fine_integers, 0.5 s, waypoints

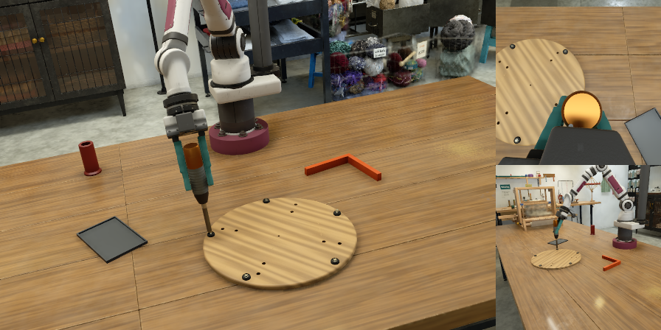R 452 -182 139, 49 1 -87, -8 -100 -5, 33. Camera 1395 -280 634, -88 19 -45, 25 96 -10
45237,-18236,13899,-30063,1370,-7928,3251

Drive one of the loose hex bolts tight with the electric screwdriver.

45241,-18247,13339,-30080,1370,-7865,137
